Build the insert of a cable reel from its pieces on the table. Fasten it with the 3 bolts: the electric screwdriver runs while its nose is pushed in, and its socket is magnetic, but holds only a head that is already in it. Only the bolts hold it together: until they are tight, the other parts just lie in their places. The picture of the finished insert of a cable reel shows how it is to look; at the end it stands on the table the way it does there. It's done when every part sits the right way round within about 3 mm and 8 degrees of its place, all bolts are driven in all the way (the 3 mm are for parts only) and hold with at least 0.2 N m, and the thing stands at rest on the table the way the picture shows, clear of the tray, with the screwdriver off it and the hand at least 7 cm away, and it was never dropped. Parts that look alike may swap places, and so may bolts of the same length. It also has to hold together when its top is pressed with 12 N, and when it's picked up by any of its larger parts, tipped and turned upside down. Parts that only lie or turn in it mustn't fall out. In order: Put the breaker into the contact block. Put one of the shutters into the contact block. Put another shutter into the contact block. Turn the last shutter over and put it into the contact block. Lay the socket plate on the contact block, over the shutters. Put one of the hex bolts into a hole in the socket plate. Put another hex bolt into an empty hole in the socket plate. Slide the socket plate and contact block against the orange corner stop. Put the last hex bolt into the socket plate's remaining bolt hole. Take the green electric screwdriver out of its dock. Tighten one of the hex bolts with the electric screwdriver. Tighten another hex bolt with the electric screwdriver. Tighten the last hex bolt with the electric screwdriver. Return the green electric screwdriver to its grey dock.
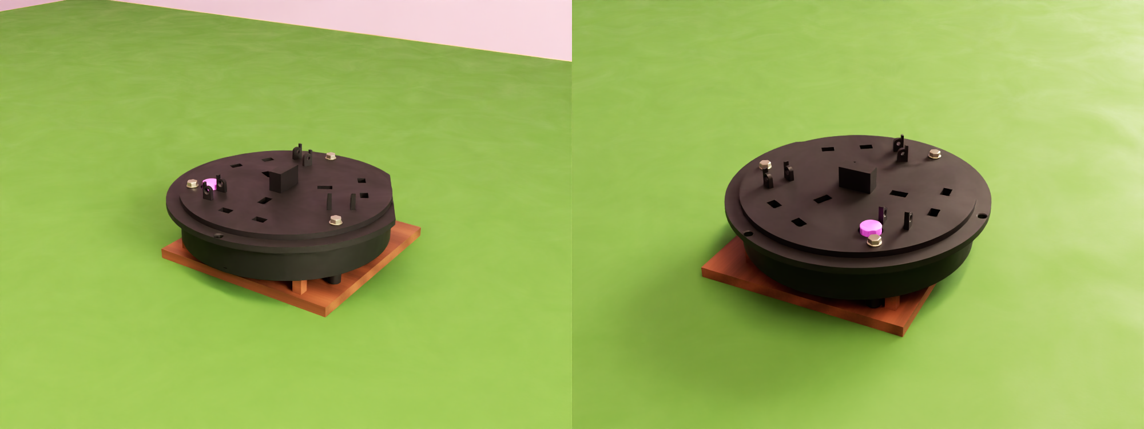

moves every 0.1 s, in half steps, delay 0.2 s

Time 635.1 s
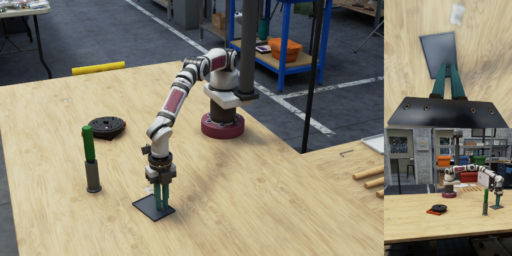C527 R473710533500600500589500546011

hold
hold
hold
hold
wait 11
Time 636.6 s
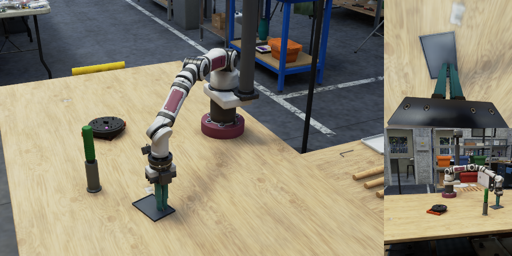C527 R473710533500600499589500546006

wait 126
R500500500
R500490500
R499478502
R496462509502500501500
R491454519507502502500
R478454540512502505500
R466464564517502508500
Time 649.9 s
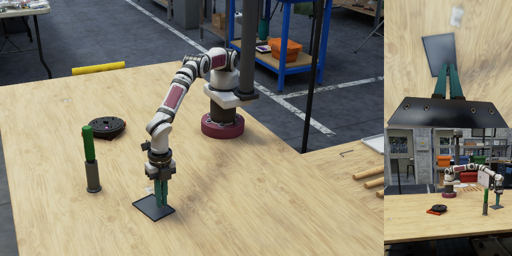C527 R473706533500600500589501546006

R455476590524502510500
R447486605528502511500
R442492608531502512500
R440494609531502514500
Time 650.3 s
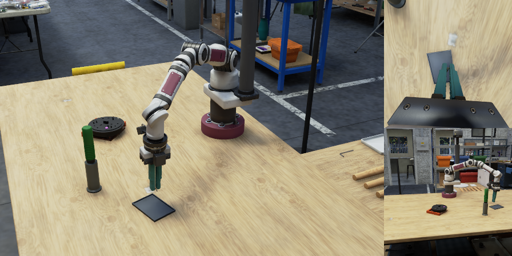C527 R466698545495599510589500545006

R443496612533504513500
R443496614531504514500
R441492613531504514500
R438490611531502514500
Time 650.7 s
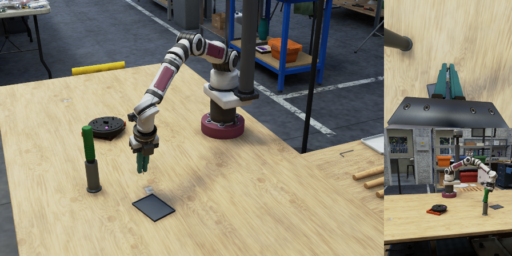C527 R454697567487595529590499543006

R440492611533502513500
R442492610532502516500
R443490612532504516500
R443490612531504514500
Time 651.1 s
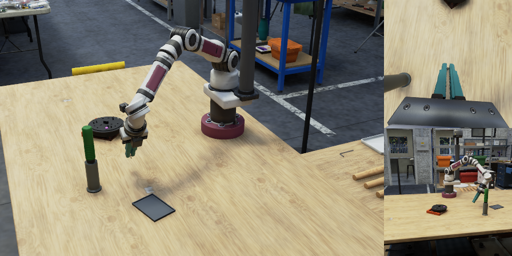C527 R442696590480585548591498541006

R445490612531502514500
R445488612531502514500
R442488610531502514500
R442490608531502514500
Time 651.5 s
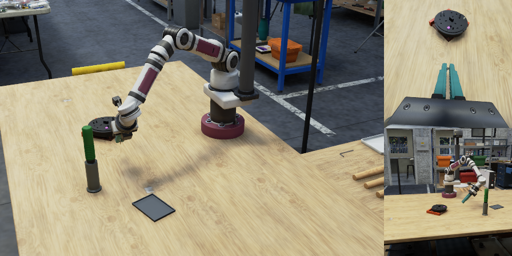C527 R432694610474573563592499539006

R446494603529502515500
R453498590524502512500
R464508569519502509500
R477514544512500507500
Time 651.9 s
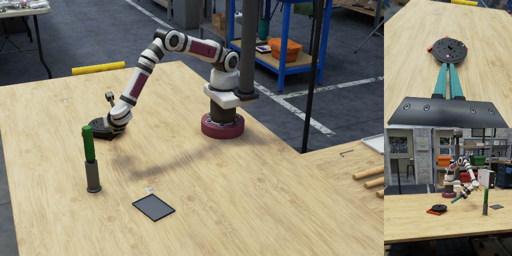C527 R419692635469555578593500537006

R488518522507498504500
R496516509
R499510502
hold
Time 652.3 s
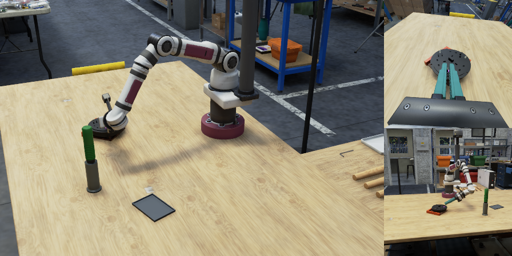C527 R414694645467545583593500536006

hold
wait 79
R500502500
R502504499
R502508499
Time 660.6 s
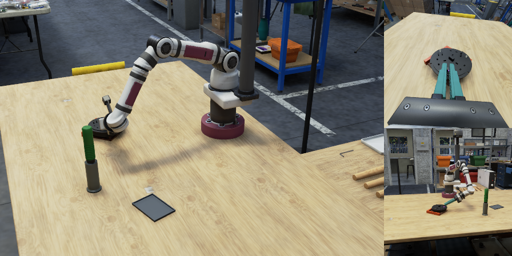C527 R414696645467545583593500537006

R502510501
R502510501501502502500
hold
R500504500500500500500
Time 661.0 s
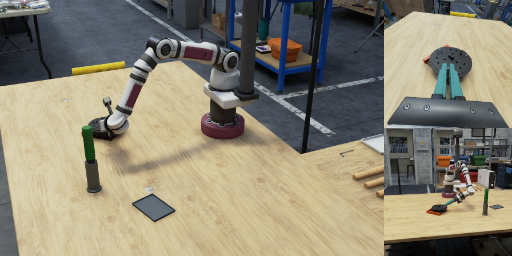C527 R414697645467545583593500537006

hold
R499502502502500501500
R499502502507500502500
R500502500509500504500
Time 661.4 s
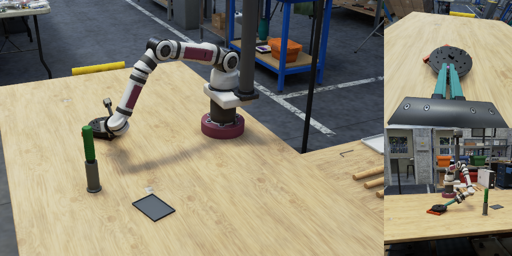C527 R414698645467544583593501536006

R500502500512500505500
R500502500512500505500
R500500500512500505500
R499500498512500505500
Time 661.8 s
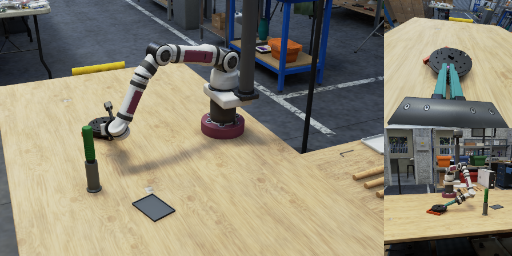C527 R414698645466537586593501536006

R499502498512500505500
R499502498512500505500
R499500498509498504500
hold
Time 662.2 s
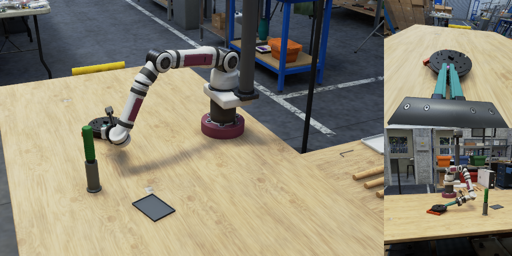C527 R414699645465529589593501536006

R500500500502500501500
hold
R500500500500500500500
hold
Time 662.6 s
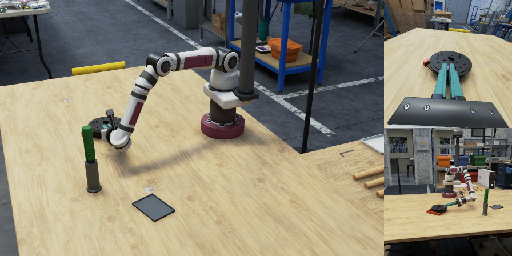C527 R414699645464525590593501536006

hold
hold
hold
hold
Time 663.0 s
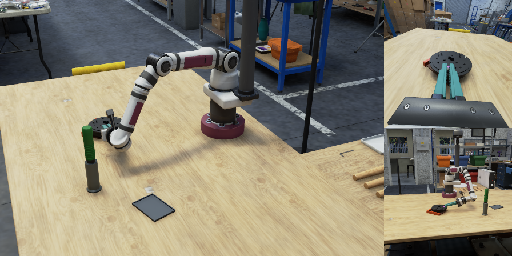C527 R414698645464525590593501537006

hold
hold
hold
hold
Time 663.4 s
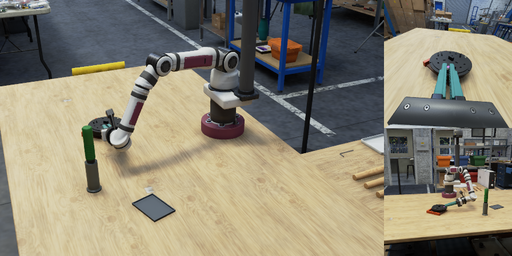C527 R414699645464525590593501537006

hold
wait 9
R500500500500500500514
R500500500500500500506
hold
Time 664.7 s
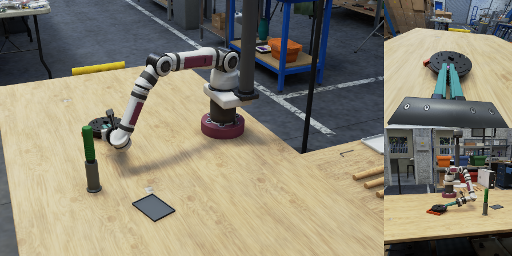C527 R414699645464525590593501537006

hold
hold
R501496498
R503490495
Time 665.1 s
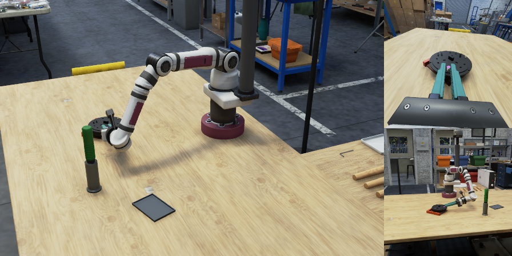C527 R414699645464525590593501537012

R504480493
R504472491
R504474493
R503480495
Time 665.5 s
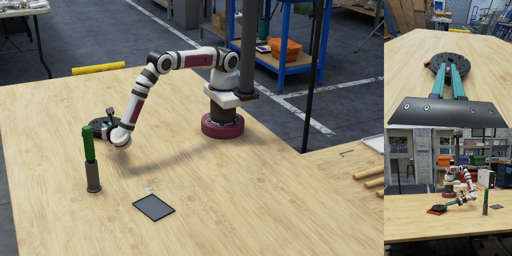C527 R415696644464525590593501537012

R501488498
hold
hold
hold
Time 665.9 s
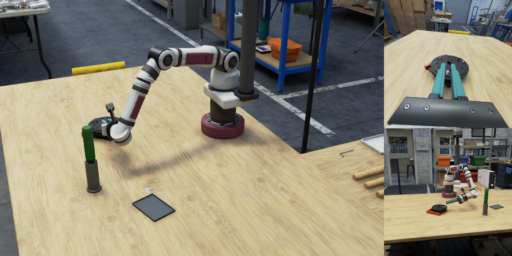C527 R415692643464525590593501537012

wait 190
R499496498
R499490498
R505482494496502501500
R511474488490506503500
R519470480482508503540
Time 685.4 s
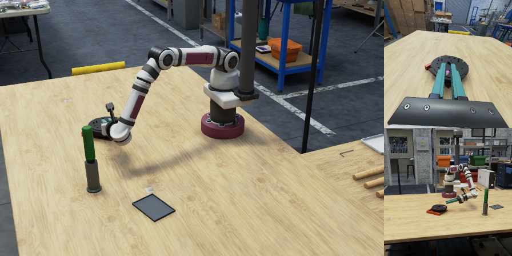C527 R415691642464525590593501537012

R525472472474512505540
R528476467471516506540
R526478461467518507534
R526480459465518508500
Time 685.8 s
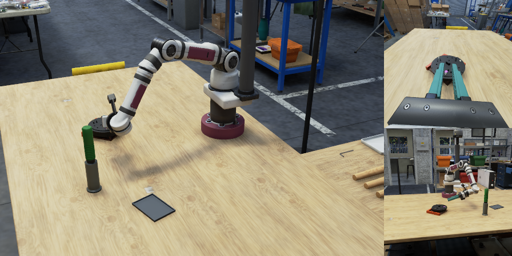C527 R419686639468535588595507531026

R523480458465516508500
R521480458467516507500
R517482458466518506500
R514484456464518506500
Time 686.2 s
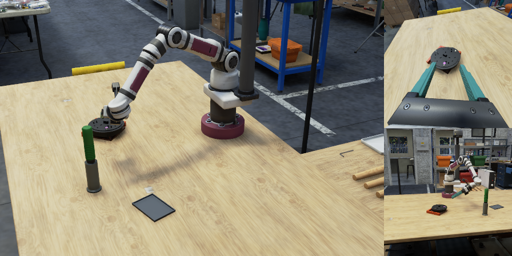C527 R424681630475554581597519517060

R510484454465518508500
R507486452465516508500
R505486453464516506500
R505486453464516506500
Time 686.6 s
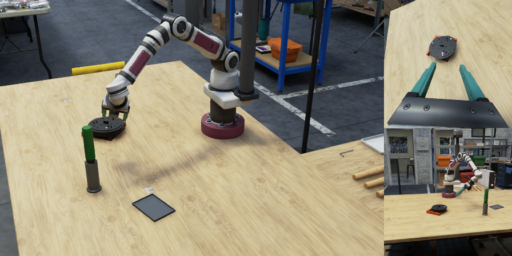C527 R427677621481571568597526500060

R503486451465518508500
R502484449465518508500
R503484451465516508500
R502482449465516508500
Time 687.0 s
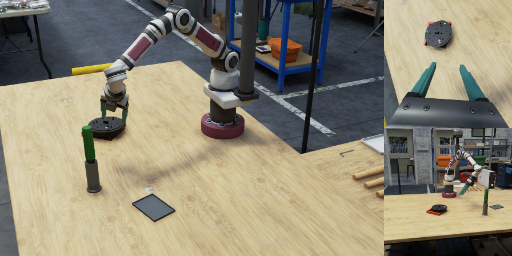C527 R428674611484585550594529481060

R501482446464516506500
R497482445464516506500
R495482445465516508500
R494484443465516508500
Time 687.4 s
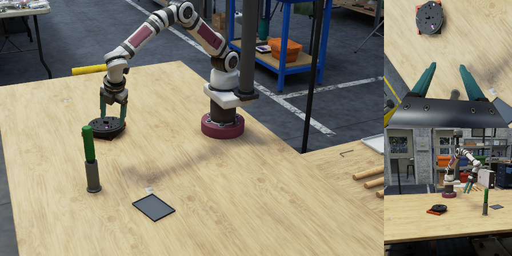C527 R429671601484594530589527463060

R494484441463516509500
R493486440462516507500
R491486438464516506500
R488486435465516508500
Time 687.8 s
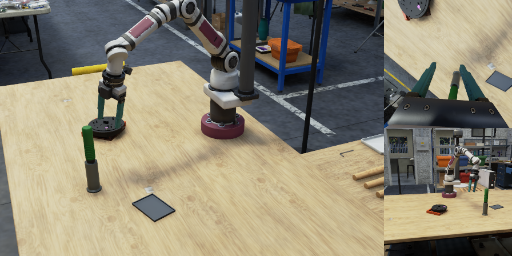C527 R428667589480598508582521447060

R486486431463516509500
R487486433465514508500
R487488439469512507500
R489490453477510507500
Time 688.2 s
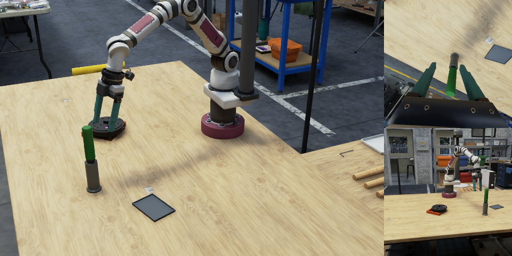C527 R425664576475596486574510434060

R491492467483506505500
R494496481490504503500
hold
R499500498498500501500
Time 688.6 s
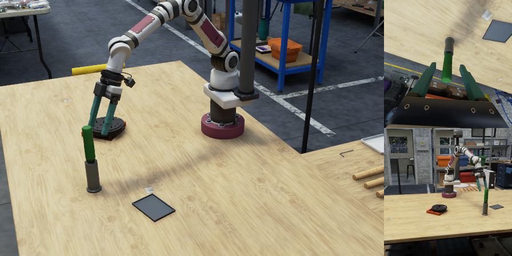C527 R423662566470591472569501428060

hold
hold
hold
hold
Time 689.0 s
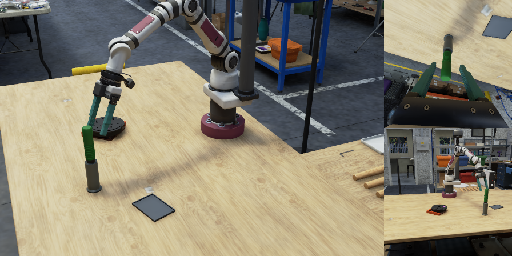C527 R423662565469590470568500427060

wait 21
R499502498
R494508495
R489518491
R480534483
R474546476500500500486
R477550478
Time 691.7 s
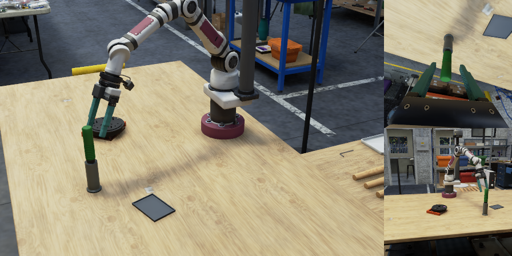C527 R422663564469590470569500427060

R482546482
R486536487
R489526491
R492516494
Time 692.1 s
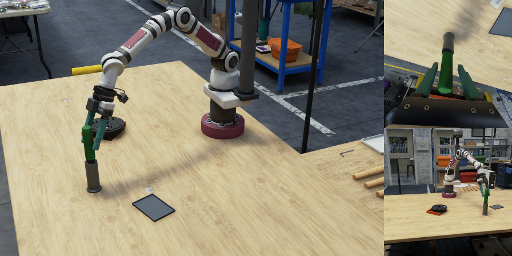C527 R417673560469591471569500427046

R497510497
R498504499
hold
hold
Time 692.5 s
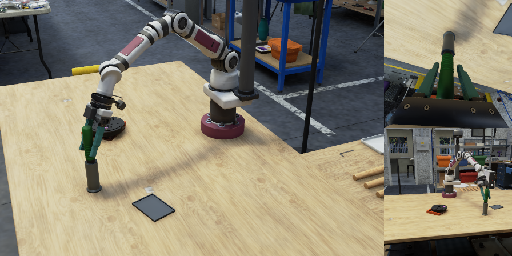C527 R416677558469590470569500427046

R500500500500500500460
R500500500500500500460
R500500500500500500460
R500498500500500500464
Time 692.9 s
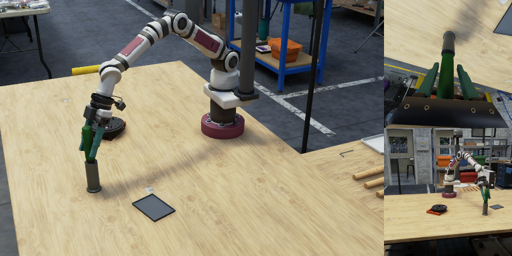C527 R415677558469590470569500427044

R503500497
hold
hold
hold
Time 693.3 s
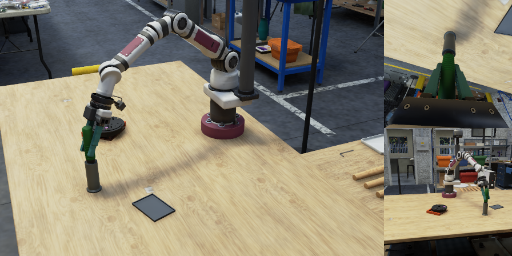C527 R415677558468590471568500427030

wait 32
R503498497
R503488497
R503474497
R502450499
R501428502
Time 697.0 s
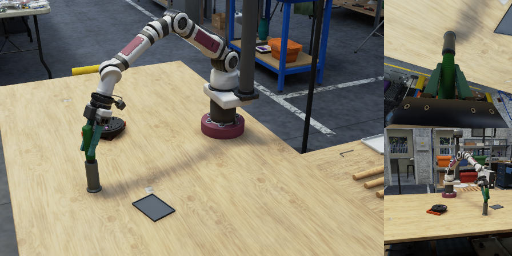C527 R415676558469590471569500427030

R500414500
R500408500
R500408500
R499414504
